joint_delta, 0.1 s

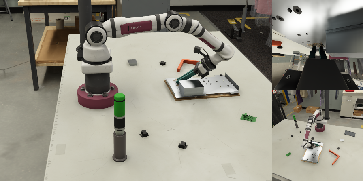R joints -3 77 50 -25 124 -23, 367 93 789, -71 27 -64, -37 -93 1, 12. Camera 1 -1324 1496, 11 88 -47, 99 -11 2

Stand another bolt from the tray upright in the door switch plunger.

R500497503500498502500
